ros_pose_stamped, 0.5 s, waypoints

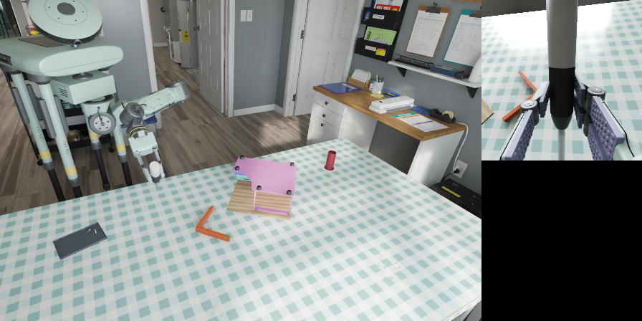R 722 -141 211, 75 -33 -58, -47 -87 -12, 30. Base. Camera 1407 -671 777, -46 72 -52, 83 56 3
pose: {position: {x: 0.7217, y: -0.1410, z: 0.2108}, orientation: {x: 0.853, y: -0.245, z: 0.456, w: 0.060}}
gripper: {position: 0.0297}
base: {forward: 0.0000, left: 0.0000, turn_left: 0.000}

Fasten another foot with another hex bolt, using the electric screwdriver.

pose: {position: {x: 0.7642, y: 0.0412, z: 0.2784}, orientation: {x: 0.783, y: -0.183, z: 0.586, w: 0.100}}
gripper: {position: 0.0000}
base: {forward: 0.0001, left: 0.0002, turn_left: 0.000}
